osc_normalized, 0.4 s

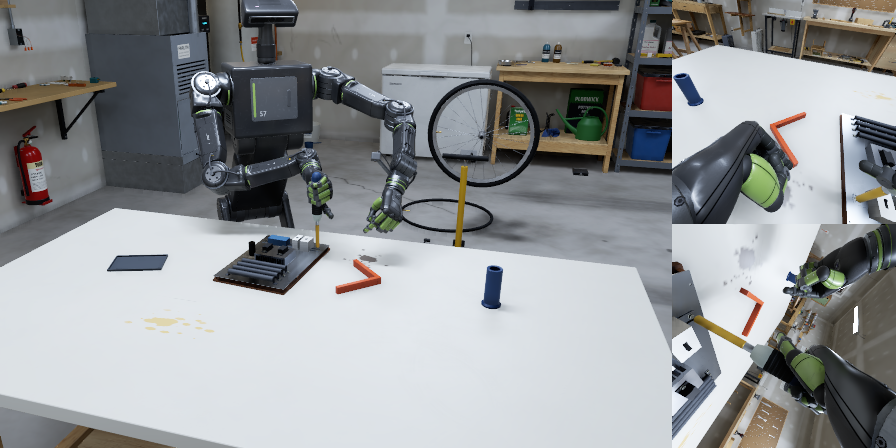R 580 -62 933, 61 -75 -25, 77 63 -4, 0, tips 65 96 78, 21 31 70, 5 29 60, -11 28 55, -27 37 70. L 638 97 858, -17 -62 -77, -98 15 10, 0, tips 21 -44 80, 17 -47 124, 6 -44 74, -10 -40 66, -22 -38 60. Base. Camera 2036 -596 1476, -86 37 -36, 39 92 0

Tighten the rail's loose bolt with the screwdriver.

[0.001, 0.001, 0.079, 0.000, 0.000, 0.000, 0.99, 0.000, 0.000, 0.000, 0.000, 0.000, 0.000, 0.000, 0.000, 0.000, 0.000, 0.000, 0.000, 0.000, 0.000, 0.000, 0.000, 0.000, 0.000, 0.000, 0.000, 0.000, 1.00, 0.000, 0.000, 0.000, 0.000, 0.000, 0.000, 0.000, 0.000, 0.000, 0.000, 0.000, 0.000, 0.000, 0.000, 0.000, 0.000, 0.000, 0.000]
